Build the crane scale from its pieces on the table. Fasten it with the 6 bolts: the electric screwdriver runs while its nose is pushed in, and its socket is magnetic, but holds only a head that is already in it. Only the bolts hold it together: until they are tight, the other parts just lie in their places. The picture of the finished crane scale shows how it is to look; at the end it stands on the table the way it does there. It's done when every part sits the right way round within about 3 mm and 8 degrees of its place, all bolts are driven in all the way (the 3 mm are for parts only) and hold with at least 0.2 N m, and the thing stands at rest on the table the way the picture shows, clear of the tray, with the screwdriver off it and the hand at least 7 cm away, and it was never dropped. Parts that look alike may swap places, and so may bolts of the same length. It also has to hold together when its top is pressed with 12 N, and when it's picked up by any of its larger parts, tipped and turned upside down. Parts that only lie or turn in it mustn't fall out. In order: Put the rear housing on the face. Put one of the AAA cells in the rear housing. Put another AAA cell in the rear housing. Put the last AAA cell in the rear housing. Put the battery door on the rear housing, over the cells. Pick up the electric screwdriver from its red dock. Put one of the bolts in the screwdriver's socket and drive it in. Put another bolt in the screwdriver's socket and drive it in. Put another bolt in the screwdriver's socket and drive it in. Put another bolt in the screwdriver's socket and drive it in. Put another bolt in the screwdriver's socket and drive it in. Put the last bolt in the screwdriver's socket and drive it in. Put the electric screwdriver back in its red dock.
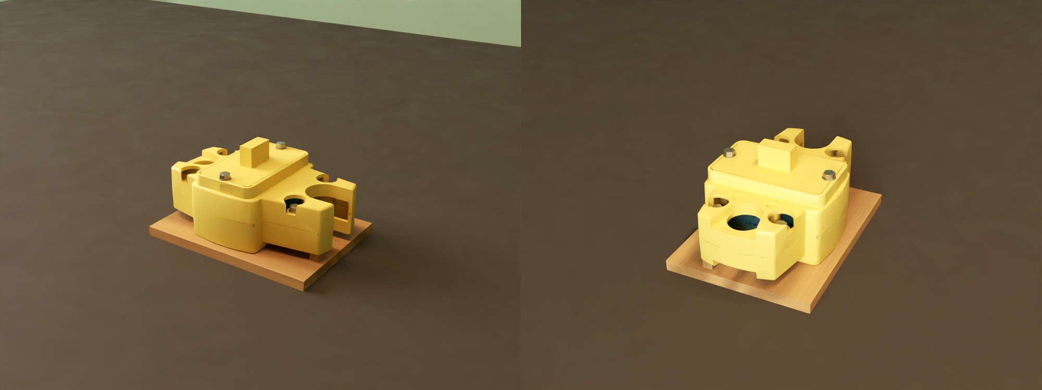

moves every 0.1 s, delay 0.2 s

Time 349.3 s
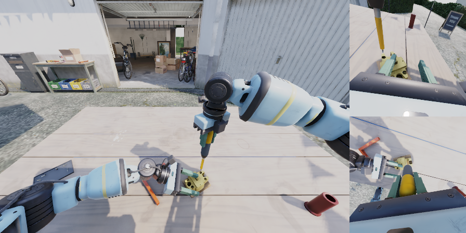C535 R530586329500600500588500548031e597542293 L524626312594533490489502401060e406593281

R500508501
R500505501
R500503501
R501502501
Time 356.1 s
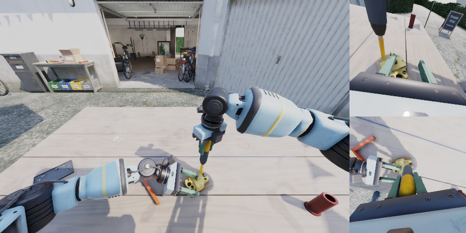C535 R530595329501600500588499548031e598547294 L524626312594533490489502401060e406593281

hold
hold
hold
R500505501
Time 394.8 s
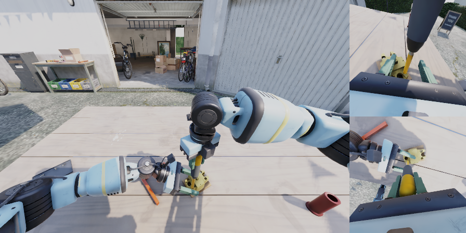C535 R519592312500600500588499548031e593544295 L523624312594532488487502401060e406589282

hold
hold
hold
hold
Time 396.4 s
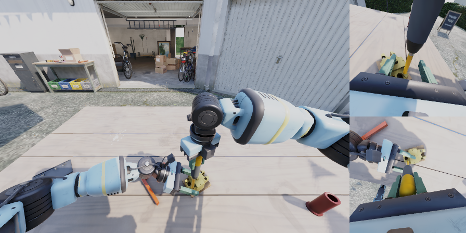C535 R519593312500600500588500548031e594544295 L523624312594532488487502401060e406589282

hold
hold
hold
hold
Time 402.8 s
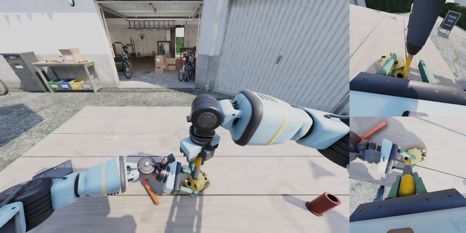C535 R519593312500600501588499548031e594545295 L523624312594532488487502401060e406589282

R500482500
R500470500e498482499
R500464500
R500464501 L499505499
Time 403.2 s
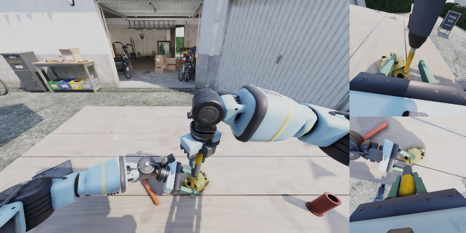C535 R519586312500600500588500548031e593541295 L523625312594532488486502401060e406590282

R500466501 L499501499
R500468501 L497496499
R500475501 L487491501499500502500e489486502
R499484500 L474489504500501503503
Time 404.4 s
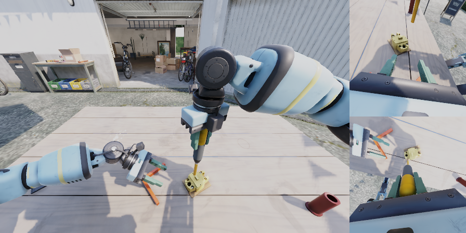C535 R519568312500600500588500548031e591532294 L483617317584552485482500402054e382570274

L445499507502503511500
L445500508502502511496e485482488
L445500508503502511500
L445500508503503512500
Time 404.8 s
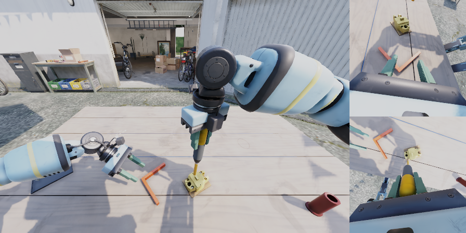C535 R519568312500600500588500548031e591532294 L459617320574565484479500402050e374563268

L444502509503503512500
L444503509502503512496
L445503508503503512500e494489493
L446503508503503512500
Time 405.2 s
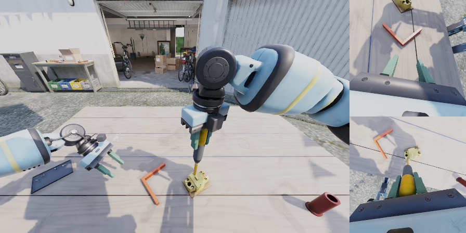C535 R519568312500600500588500548031e591532294 L434617323561578484475500403046e369559263

L444503509503502512500
L444505509503502512496
L444505509504503513500
L444505510504503513500
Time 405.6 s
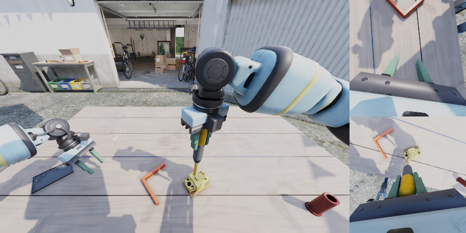C535 R519568313500600500588500548031e591532294 L410619327546588486472500404042e367556261

L444505509504503512500e499494500
L444506509504503513496
L444508510505503513500
L443509511505503513500
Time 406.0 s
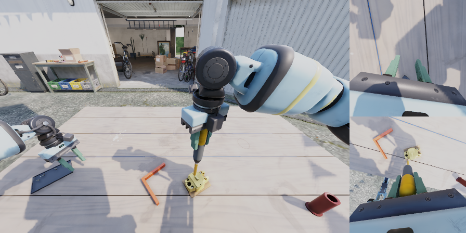C535 R519568312500600500588500548031e591531294 L385621331528596490467500406038e367553260

L444512510505502512500
L448514509505502512497
L454517508504502511500
L461519507503502509500
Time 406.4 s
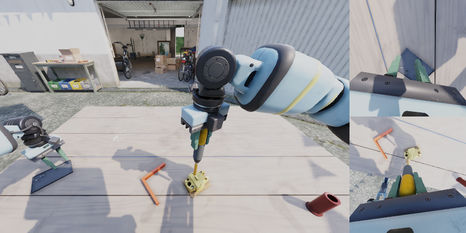C535 R519567312500600500588500548031e591531294 L360625335510599496464500407035e368555262

L475518505503502506500
L489515502502501504500
R500499499 L497509501
hold
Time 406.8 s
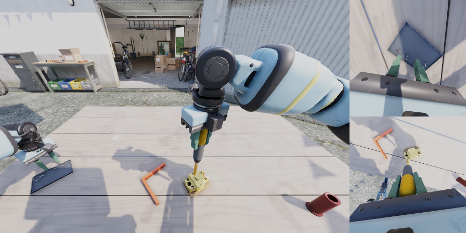C535 R519567312500600500588500548031e591531294 L349632336501600500462500408035e371558265

hold
hold
hold
hold
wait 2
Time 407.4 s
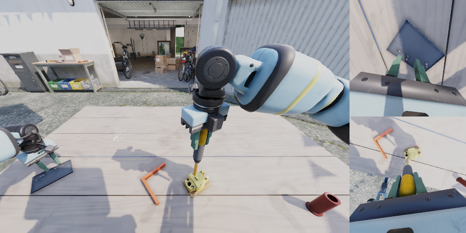C535 R519568312500600500588500548031e591531294 L349633337500600500462500408035e371559265

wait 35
L500500500500500500486
L500502500
L500505500
L500506500500500500490
L500506500
L500506500
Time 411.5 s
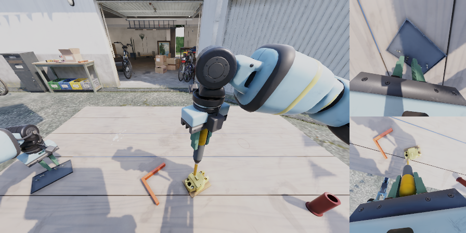C535 R519568312500600500588500548031e591531294 L349635337500600500462500408011e371560266

L500506500
L500505500
L500505500
L500505500
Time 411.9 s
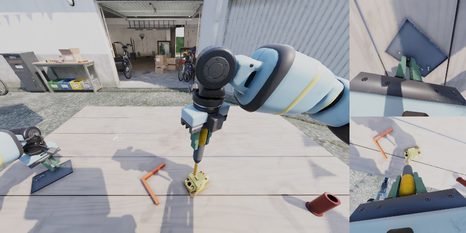C535 R519568312500600500588500548031e591531294 L349638337500600500462500408011e372561267

L500505500
L500504500
L500504500
L500504500
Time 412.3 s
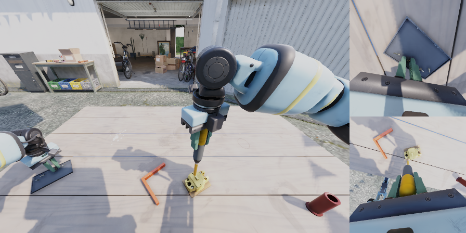C535 R519568312500600500588500548031e591531294 L349640337500600500462500408011e373562267

L500503499
L500500500
hold
hold
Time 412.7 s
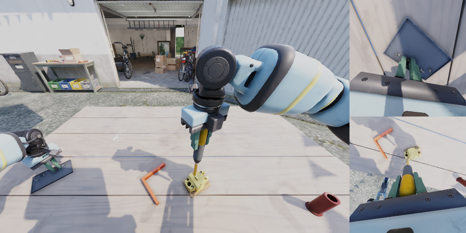C535 R519568312500600500588500548031e591531294 L349640337500600500462500408011e373562267

hold
hold
hold
L500500499500500500489
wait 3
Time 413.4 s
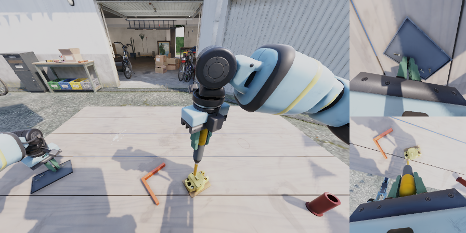C535 R519568312500600500588500548031e591531294 L349640337500600500462500408006e373562267

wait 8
L501500500
L503500499
L505499498
L506500497
L506500497
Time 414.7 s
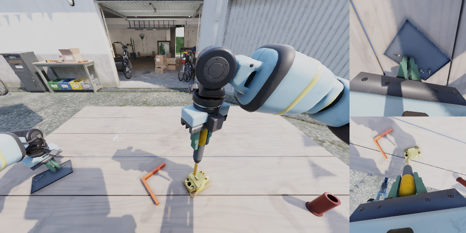C535 R519568312500600500588500548031e591531294 L350640336500600500462500408006e372562266

L505500497
L503500498500500499515
L501500499500500499505
L500500500500500500500
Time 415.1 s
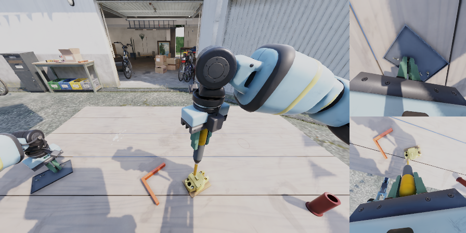C535 R519568312500600500588500548031e591531294 L352640335500600500462500408008e370561264

hold
hold
hold
L501498500
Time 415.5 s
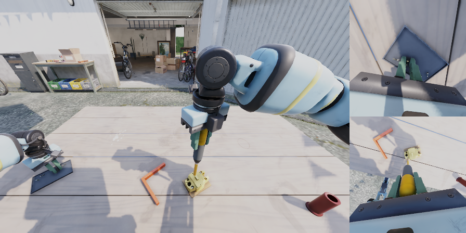C535 R519568312500600500588500548031e591531294 L352640335500600500462500408011e370561264

L500495500
L498491500500500500511
L495488501
L494488503500500500518
L494492503
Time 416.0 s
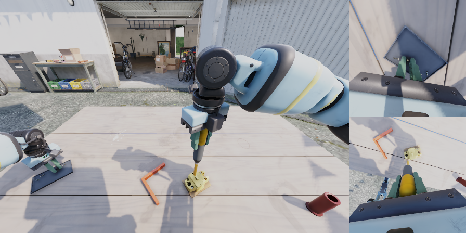C535 R519568312500600500588500548031e591531294 L352637335500600500462500408021e370560264

L495496502
hold
hold
hold
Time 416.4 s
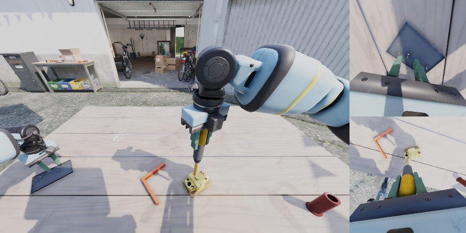C535 R519568312500600500588500548031e591531294 L349634336500600500462500408032e371559265

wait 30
L500500500500500500486
L500502500
L500504500500499500500
L500505500500498500492
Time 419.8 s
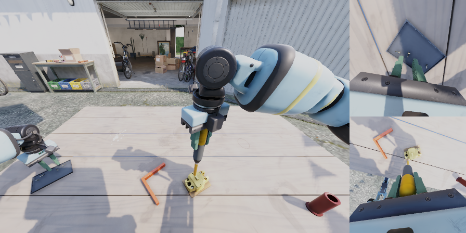C535 R519568312500600500588500548031e591531294 L349634336500600500462500408018e371560265

L500506500500498500500
L500506500
L500505499500499500500
L500505499
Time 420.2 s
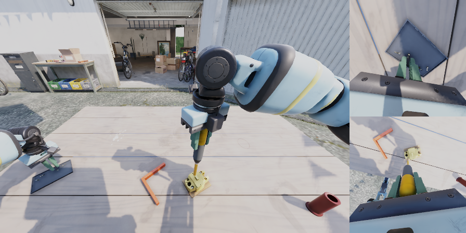C535 R519568312500600500588500548031e591531294 L349637336500600500464500407009e371561266

L500505500500499500500
L500505500
L500504500
L500504500
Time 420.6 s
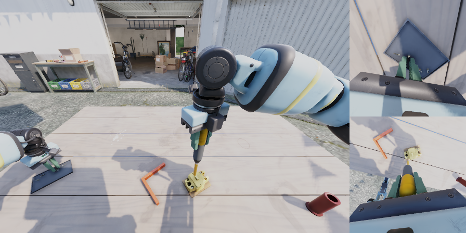C535 R519568312500600500588500548031e591531294 L349639336500600500465500406009e372562266

L500504500
L500503500
L500500500
hold
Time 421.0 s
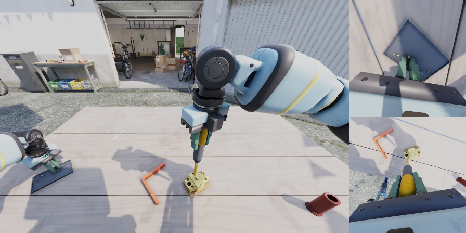C535 R519567312500600500588500548031e591531294 L349640336500600500465500406009e372562267

hold
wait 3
L500500500500500500491
hold
hold
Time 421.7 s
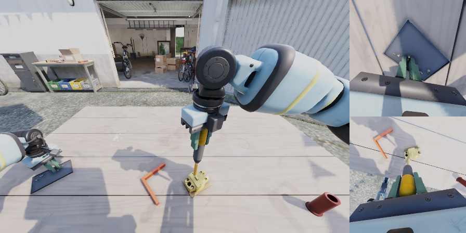C535 R519568312500600500588500548031e591531294 L349640336500600500465500406007e372562266

hold
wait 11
L500499500
R496500500 L500494500
R490500501e492493501 L501488500
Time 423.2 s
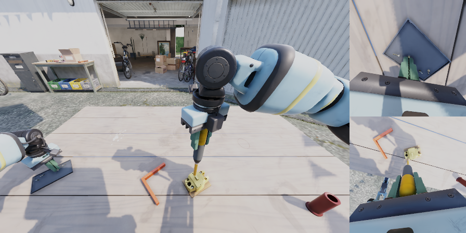C535 R519568312500600500588500548031e591531294 L349640336500600500465500406002e372562266

R479502503e482487503 L508481498499500498500
R469505505 L517475496498499495500e493488492
R465508505e468498507 L532475494497498490500
R468512505 L545482490494498486500e493497492
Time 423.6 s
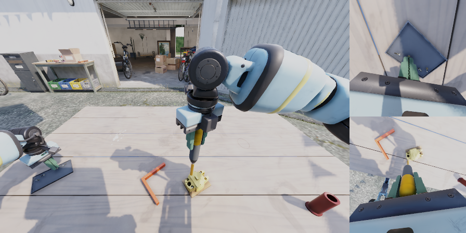C535 R512570314500600500588500548031e583530296 L352635337502600499465500406002e370559265

R477506504 L553482491494497484500
R488507502 L558486491494497482500
R496508501 L559493489494497482500
L559493491495497482500
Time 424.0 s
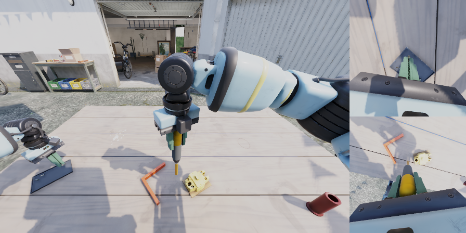C535 R500573315500600500588499548031e574529297 L372625333523597493469500405002e368557261

L559495491495497482500
L558496490495497482500e501505501
L558497491495497483500
L558497491495497483500
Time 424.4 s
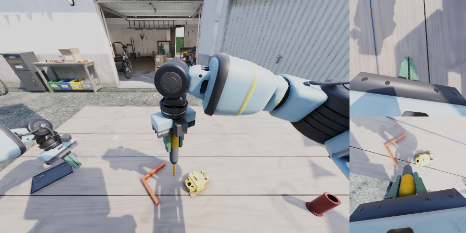C535 R499574315500600500588500548031e574529297 L397622329547587487473500404002e367559260

L558498491495498483500
L557497491496498483500
L557498491497497483500e503511503
L555498491497497484500
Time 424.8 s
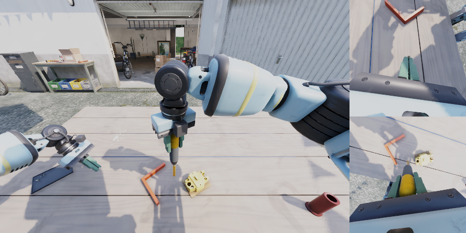C535 R499575315500600500588500548031e574530297 L422622325568572483476500403002e369564261

L555499491497497484500
L556499491497497484500
L555500491497497485500
L556501492497497485500e514520508
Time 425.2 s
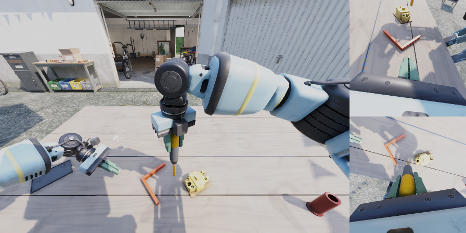C535 R499573315500600500588500548031e574529297 L447620321583553484481500402002e371570263

L555501492498497486500
L555502492498498487500
L555503492498498487500
L553502493498498488500
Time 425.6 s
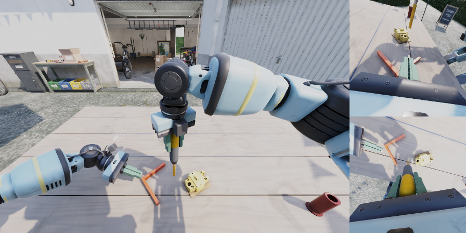C535 R499574315500600500588500548031e574530297 L471621318593533485484500401002e379580266

L548503493499498491500e523521509
L543504494500498494500
L531503496500499496500
L518501498
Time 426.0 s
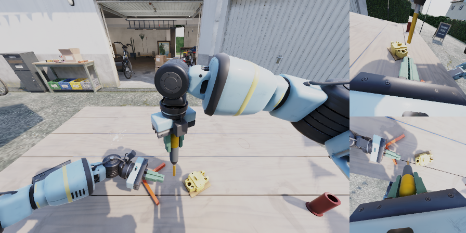C535 R499574315500600500588500548031e574529297 L494622315598518487487500401002e389590270

L508501499
hold
hold
hold
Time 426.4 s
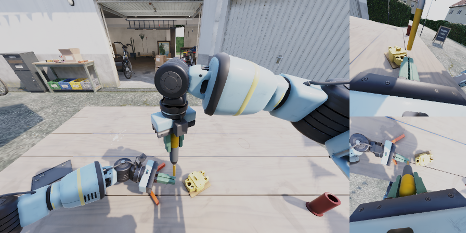C535 R499574315500600500588500548031e574529297 L501623314598515488487500401002e392592271

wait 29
R501500499
R501502498
R501504497
R501504497
R501504498
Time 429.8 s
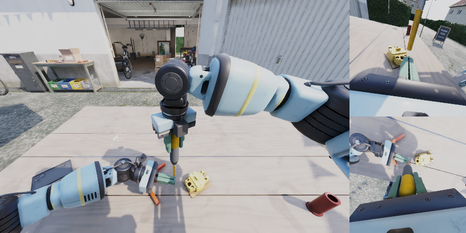C535 R500575315500600500588500548031e574530297 L501623314598515488487500401002e392592271

R501504499
R501505499
R501505499 L500499500
R500505499
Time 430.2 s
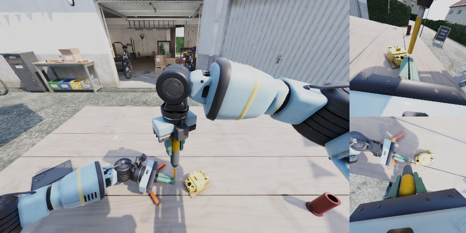C535 R500577314500600500588500548031e575531298 L501623314598515488487500401002e392592271

R500504499
R500503500
R500503500
R500504500
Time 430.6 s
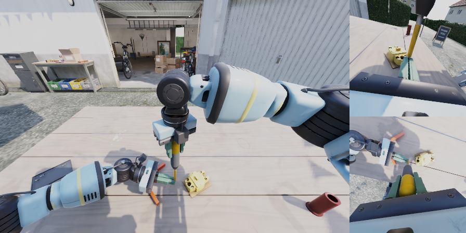C535 R500579314500600501588499548031e575532298 L501623314598516488487500401002e392592271

R500504500
R500504500
R500504500
R500505500
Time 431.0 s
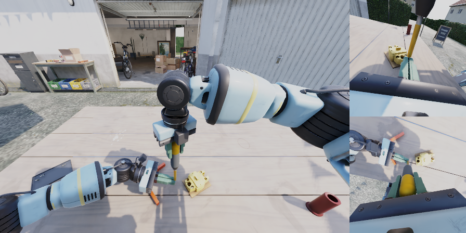C535 R500580314500600500588500548031e575533298 L501623314598516488487500401002e392592271

R500505499
R500499500 L500499500500500500500
R500498500
hold
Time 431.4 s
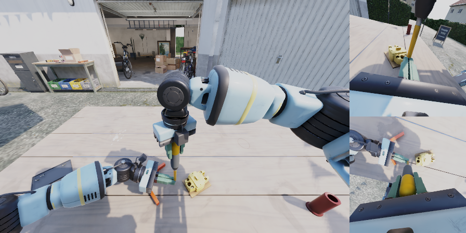C535 R500580314501600500588499548031e575533298 L501623314598516487487500401002e392592272

hold
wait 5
L500500500
hold
hold
